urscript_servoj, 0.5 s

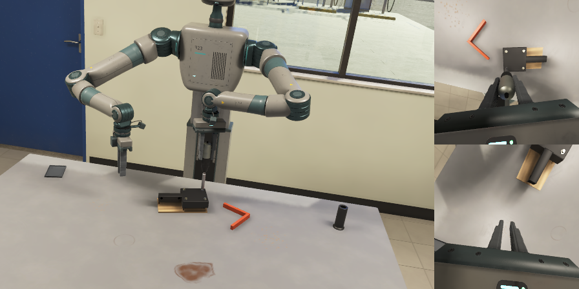R joints 53 48 -72 108 -115 88 -67, 537 -270 147, 0 1 -100, 83 56 0, 19. L joints 77 26 -98 126 72 -86 126, 422 60 220, 0 -1 -100, 41 -91 1, 37. Torso joints 855. Camera 2166 275 1020, -92 -9 -39, -14 99 10
servoj([0.9326, 0.8348, -1.2531, 1.8899, -2.0154, 1.5309, -1.1663]) # right
rq_move(218) # right
servoj([1.3355, 0.4496, -1.7124, 2.2062, 1.2514, -1.5015, 2.2043]) # left
rq_move(182) # left
set_torso([0.855])

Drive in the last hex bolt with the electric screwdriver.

rq_move(219) # right
servoj([1.3296, 0.4470, -1.7184, 2.2014, 1.2415, -1.5008, 2.2042]) # left
rq_move(235) # left
